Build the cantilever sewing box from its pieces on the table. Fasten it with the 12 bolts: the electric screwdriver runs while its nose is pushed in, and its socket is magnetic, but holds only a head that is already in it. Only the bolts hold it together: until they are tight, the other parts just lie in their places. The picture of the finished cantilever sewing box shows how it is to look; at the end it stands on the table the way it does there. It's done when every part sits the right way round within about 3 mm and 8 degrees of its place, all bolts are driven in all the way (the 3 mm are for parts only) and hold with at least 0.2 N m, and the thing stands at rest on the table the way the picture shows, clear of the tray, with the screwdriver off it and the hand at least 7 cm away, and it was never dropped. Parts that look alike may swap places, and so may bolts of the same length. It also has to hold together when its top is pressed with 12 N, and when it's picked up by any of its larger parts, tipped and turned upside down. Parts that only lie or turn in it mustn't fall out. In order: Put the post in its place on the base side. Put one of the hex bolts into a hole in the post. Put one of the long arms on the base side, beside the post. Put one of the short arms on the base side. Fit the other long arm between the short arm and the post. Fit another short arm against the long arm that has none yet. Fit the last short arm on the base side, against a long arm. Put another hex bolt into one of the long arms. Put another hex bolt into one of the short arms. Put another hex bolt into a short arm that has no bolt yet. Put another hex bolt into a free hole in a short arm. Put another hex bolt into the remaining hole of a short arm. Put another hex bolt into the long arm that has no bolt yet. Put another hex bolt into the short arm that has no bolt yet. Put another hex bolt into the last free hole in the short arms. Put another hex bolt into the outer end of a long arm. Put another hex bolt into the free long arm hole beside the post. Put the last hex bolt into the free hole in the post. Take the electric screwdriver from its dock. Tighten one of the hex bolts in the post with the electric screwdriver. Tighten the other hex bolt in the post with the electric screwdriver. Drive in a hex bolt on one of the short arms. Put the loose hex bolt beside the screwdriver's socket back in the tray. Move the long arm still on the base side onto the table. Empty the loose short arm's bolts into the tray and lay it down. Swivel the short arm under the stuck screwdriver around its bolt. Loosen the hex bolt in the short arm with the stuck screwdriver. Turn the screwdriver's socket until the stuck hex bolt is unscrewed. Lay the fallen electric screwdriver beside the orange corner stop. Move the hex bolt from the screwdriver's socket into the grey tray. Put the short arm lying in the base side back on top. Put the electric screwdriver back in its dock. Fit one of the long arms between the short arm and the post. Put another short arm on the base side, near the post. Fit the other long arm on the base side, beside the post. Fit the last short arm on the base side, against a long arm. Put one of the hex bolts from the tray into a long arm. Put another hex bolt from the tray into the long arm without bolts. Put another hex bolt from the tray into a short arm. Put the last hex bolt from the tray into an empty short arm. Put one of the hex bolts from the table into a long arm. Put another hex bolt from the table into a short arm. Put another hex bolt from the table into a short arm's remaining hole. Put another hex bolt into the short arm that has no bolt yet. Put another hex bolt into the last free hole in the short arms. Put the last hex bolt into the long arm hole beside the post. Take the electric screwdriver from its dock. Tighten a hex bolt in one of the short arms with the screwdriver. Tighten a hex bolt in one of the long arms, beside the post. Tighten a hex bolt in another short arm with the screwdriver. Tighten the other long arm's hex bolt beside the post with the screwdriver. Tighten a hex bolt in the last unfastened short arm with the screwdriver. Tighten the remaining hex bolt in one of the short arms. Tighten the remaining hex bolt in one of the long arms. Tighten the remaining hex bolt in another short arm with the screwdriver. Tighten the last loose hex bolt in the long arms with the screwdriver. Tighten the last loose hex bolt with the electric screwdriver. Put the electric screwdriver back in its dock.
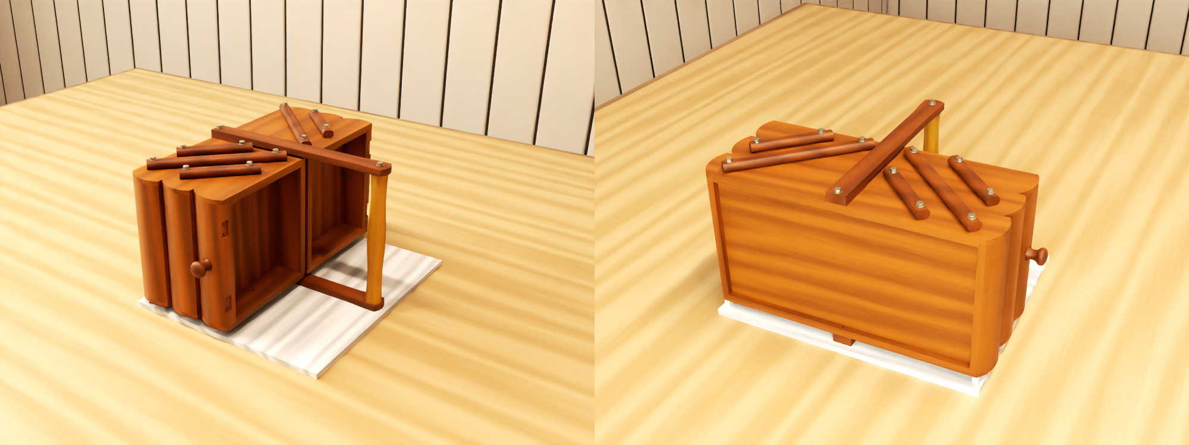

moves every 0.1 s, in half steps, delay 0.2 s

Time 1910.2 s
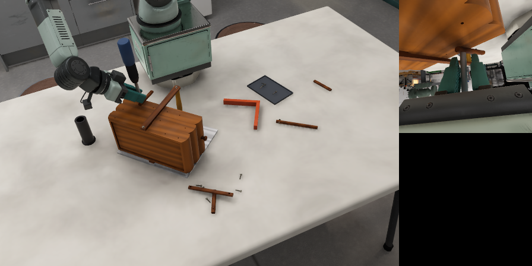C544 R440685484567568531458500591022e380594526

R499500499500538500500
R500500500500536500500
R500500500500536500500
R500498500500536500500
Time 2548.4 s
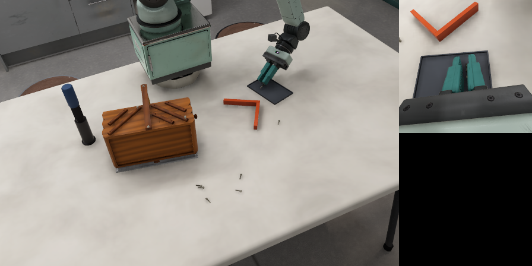C544 R541724542441558444431500573013e540617570

R500508500
R500508500
hold
hold
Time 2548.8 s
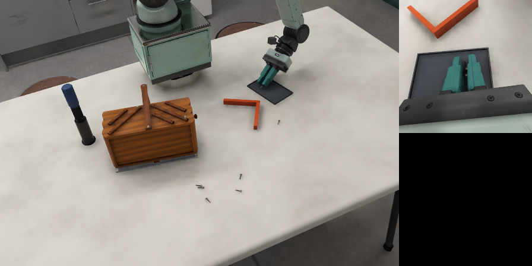C544 R541726542441558444431500573013e541619570

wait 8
R500502500500500500487
hold
hold
hold
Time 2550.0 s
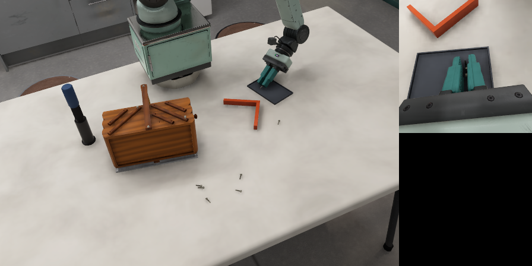C544 R541726542441557444431500573012e541619570

hold
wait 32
R499492499
R497476497
R492460483506510495500
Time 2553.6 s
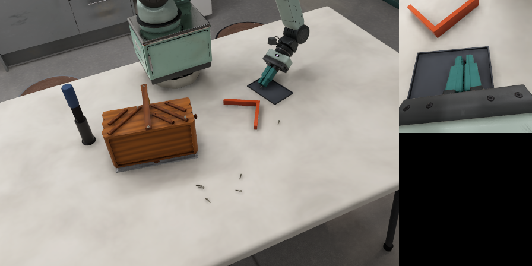C544 R541726542441558444431500573006e541618570

R484448460512524486500
R475446441516532479500
R470448432518534478500
R464448429516534476500
